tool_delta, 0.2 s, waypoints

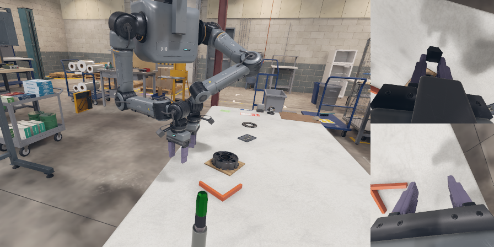R -16 433 770, 1 100 0, -75 1 66, 60. L 54 455 950, 0 100 1, 27 -1 96, 25. Base. Camera 549, 1 34 94, 100 -4 0

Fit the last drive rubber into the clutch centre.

R500500500500500500500 L500500500500500500492 B503511518
